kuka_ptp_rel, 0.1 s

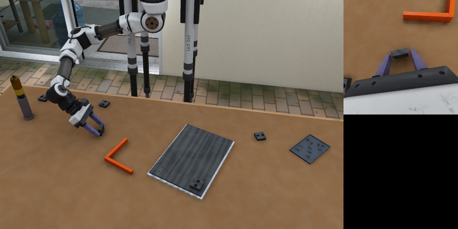R joints 83 75 -99 93 -63 76 -86, 670 -148 783, 1 67 -74, 100 0 1, 52. Torso joints 624. Base. Camera 1562 315 1671, -75 -13 -64, -18 98 1

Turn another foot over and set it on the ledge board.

PTP_REL {A1 -1.09, A2 3.14, A3 -1.23, A4 3.18, A5 -4.12, A6 -1.80, A7 4.80}
